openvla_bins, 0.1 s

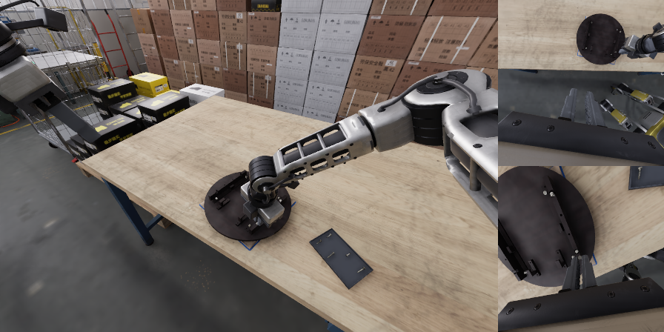R 29 151 558, -1 64 76, 62 61 -50, 6. L -278 -60 337, 22 56 79, 73 44 -52, 17. Base. Head -13 40. Camera 566, 0 -77 -64

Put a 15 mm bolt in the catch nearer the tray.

117 127 130 134 134 117 0 128 128 128 128 128 128 39 128 128 128 128 128
